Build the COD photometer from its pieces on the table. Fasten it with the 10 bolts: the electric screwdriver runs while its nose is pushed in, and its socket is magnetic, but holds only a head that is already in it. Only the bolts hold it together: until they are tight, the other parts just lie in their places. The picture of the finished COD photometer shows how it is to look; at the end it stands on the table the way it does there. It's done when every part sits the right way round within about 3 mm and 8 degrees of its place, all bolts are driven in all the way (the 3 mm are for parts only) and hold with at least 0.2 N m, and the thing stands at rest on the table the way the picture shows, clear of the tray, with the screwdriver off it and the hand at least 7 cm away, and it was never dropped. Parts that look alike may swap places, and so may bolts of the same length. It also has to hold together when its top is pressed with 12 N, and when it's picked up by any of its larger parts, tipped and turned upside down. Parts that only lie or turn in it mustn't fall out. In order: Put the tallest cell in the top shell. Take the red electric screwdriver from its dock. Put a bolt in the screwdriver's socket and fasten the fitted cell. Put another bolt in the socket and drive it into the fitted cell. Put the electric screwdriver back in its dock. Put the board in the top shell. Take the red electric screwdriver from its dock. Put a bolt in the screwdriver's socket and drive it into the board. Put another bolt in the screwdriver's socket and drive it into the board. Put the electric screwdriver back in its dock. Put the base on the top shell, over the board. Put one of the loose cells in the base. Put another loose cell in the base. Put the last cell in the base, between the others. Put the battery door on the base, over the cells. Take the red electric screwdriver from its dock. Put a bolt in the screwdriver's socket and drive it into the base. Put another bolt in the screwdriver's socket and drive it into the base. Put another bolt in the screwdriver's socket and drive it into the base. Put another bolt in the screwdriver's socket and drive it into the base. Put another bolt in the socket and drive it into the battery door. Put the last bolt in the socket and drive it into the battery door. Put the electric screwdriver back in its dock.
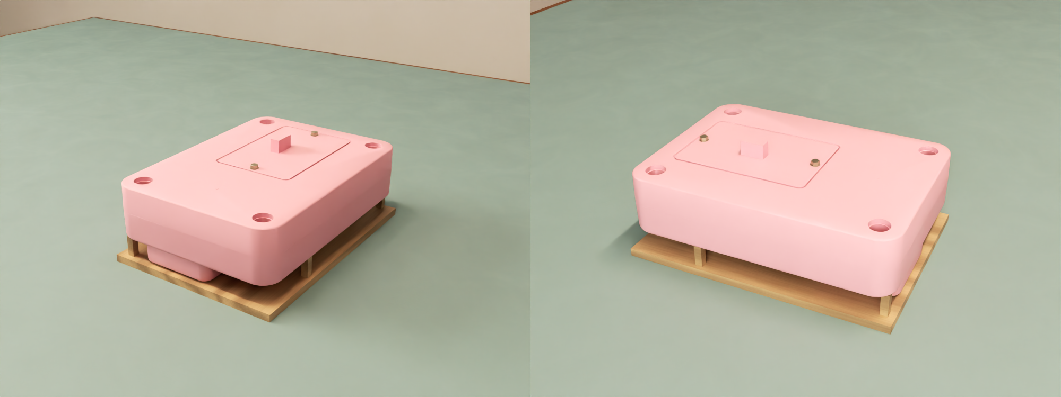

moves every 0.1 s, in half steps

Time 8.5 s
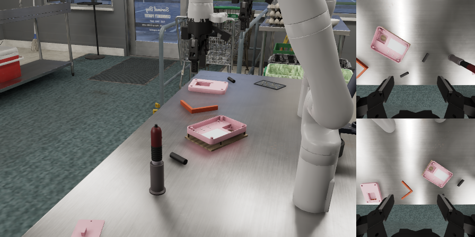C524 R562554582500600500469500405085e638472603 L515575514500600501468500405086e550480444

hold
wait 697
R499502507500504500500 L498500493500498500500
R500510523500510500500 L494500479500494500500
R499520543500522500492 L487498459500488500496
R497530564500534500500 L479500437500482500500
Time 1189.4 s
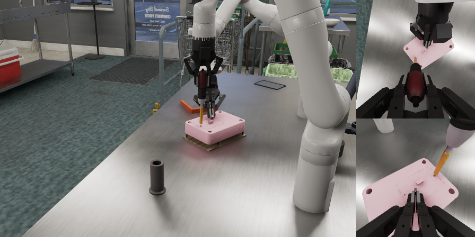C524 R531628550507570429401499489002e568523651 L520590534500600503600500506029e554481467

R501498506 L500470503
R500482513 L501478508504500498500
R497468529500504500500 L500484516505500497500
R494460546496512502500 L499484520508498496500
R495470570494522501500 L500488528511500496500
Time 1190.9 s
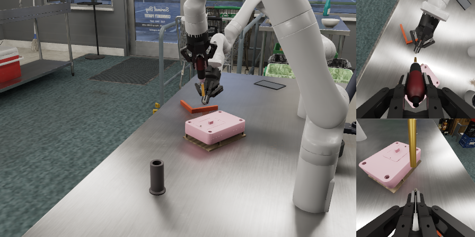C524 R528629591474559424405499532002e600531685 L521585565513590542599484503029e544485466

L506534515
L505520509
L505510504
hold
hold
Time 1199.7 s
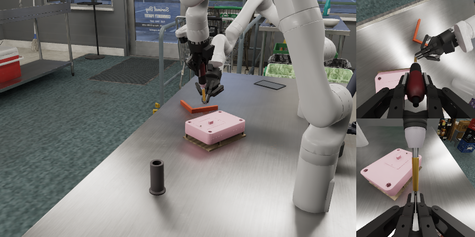C524 R528626586472555421405498532002e600534687 L522590567512590542573463557029e558483479

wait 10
R500500500498500499504
hold
hold
hold
hold
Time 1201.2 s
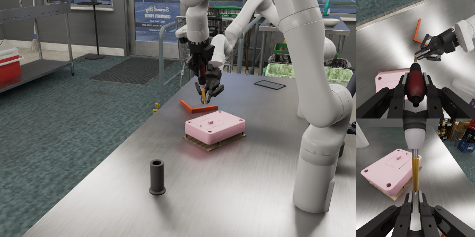C524 R528626586473555421405499532010e600535687 L522590567512590542573464558029e558483480

hold
hold
hold
hold
hold
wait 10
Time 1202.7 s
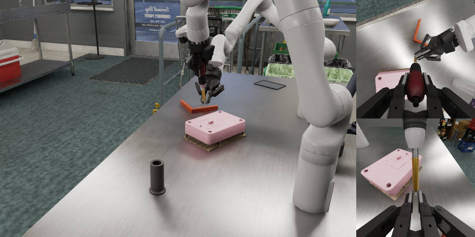C524 R528626586473555421405499532010e600535687 L522590567512590542573464558029e558483480

hold
hold
hold
hold
hold
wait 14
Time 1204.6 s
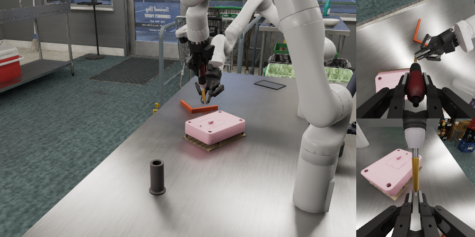C524 R528626586473555421405499532010e600535687 L522590567512590542573464558029e558483480

hold
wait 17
R502496507 L498492499
R506488518 L498482493
R509478530 L499474486499500502500
R513470538 L505476478493500502500
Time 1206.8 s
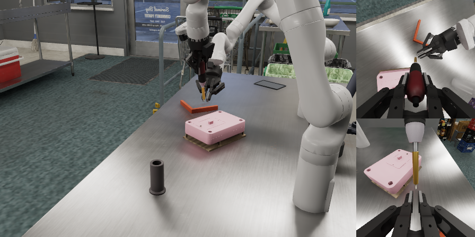C524 R529624590472555421405499532010e603533688 L522587565511590541574464558029e559482478

R513472538 L522484469483500505500
R510480529 L540492460474500510500
R506490515500498500500 L555498452464500512500
R501496508 L561498444459500513500
L554500449462500513500
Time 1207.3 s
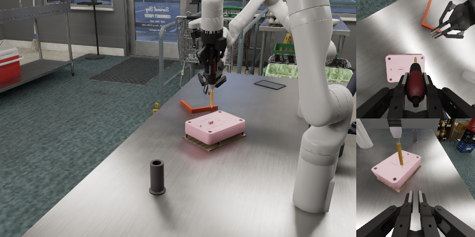C524 R531619596473555421405498532010e609529688 L532585554504598518575485564029e569480478

L541502459470500512500
L524510473479500506500
L510516488
L503518497
L501508498
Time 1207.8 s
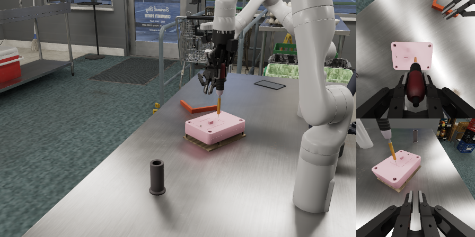C524 R531619596473555421405499531010e609529688 L538588548499600503576499565029e573480481

L500500500499500502500
hold
hold
hold
hold
hold
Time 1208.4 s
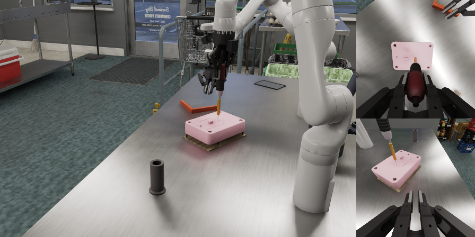C524 R531619596473555421405499531010e609529688 L538588548498600502576500565029e573480482

hold
hold
hold
hold
hold
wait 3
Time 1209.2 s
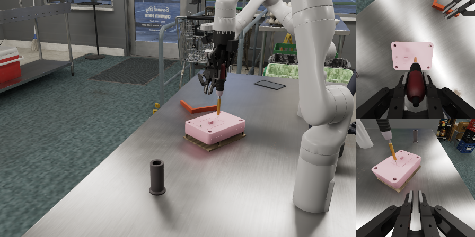C524 R531619596473555421405499532010e609529688 L538588548498600502576500565029e573480482

hold
hold
hold
hold
hold
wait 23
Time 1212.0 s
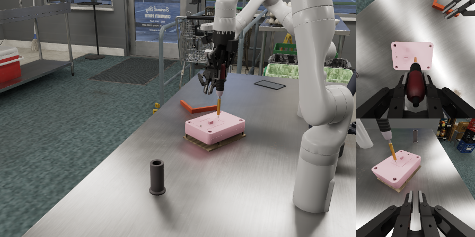C524 R531619596473555421405499532010e609529688 L538588548498600502576500565029e573480482

hold
hold
hold
hold
hold
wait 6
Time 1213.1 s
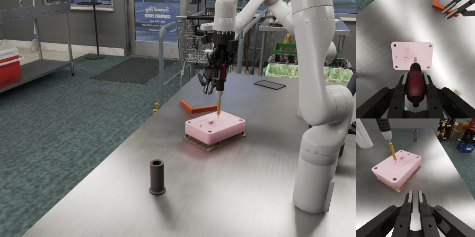C524 R531619596473555421405499532010e609529688 L538588548498600502576500565029e573480482

hold
hold
hold
hold
hold
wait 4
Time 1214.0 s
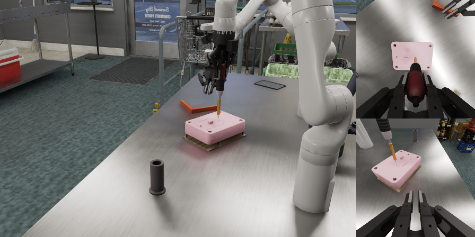C524 R531619596473555421405499531010e609529688 L538588548498600502576500565029e573480482

hold
hold
hold
hold
hold
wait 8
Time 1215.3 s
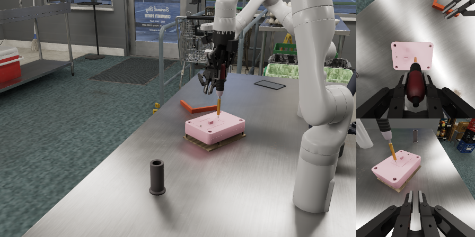C524 R531619596473555421405499532010e609529688 L538588548498600502576500565029e573480482

hold
hold
hold
hold
hold
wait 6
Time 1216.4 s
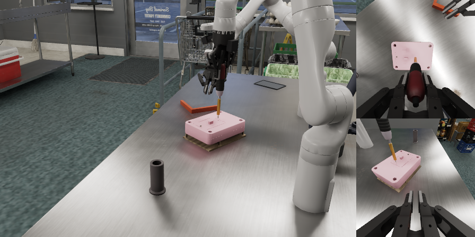C524 R531619596473555421405499532010e609529688 L538588548498600502576500565029e573480482

hold
hold
hold
hold
hold
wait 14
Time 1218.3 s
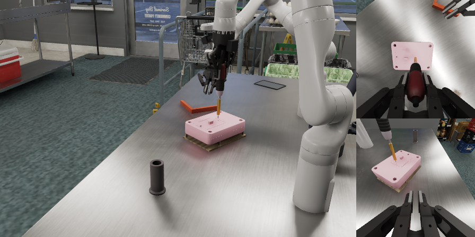C524 R531619596473555421405499532010e609529688 L538588548498600502576500565029e573480482

hold
hold
hold
hold
hold
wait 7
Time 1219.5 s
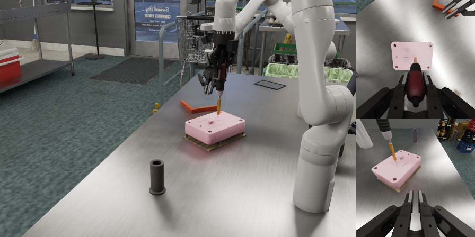C524 R531619596473555421405499531010e609529688 L538588548498600502576500565029e573480482

hold
hold
hold
hold
hold
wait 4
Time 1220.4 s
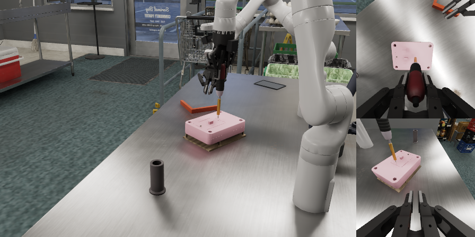C524 R531619596473555421405499532010e609529688 L538588548498600502576500565029e573480482

hold
hold
hold
hold
hold
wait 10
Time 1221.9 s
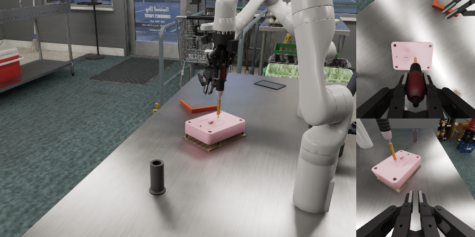C524 R531619596473555421405499532010e609529688 L538588548498600502576500565029e573480482

hold
hold
hold
hold
hold
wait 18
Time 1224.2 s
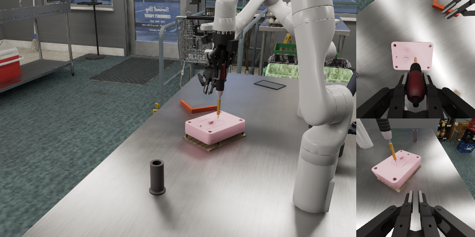C524 R531619596473555421405499532010e609529688 L538588548498600502576500565029e573480482

hold
hold
hold
hold
hold
hold
